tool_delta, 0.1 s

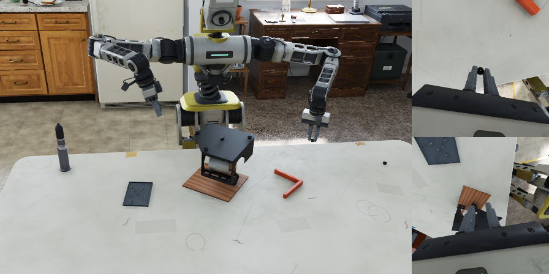R -160 746 1503, 32 94 5, -16 0 99, 24. L 487 918 1628, 1 100 0, -92 1 39, 15. Base. Camera 1037, 1 49 87, 100 -3 0

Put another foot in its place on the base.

R506500495501499503500 L525548482499500518485
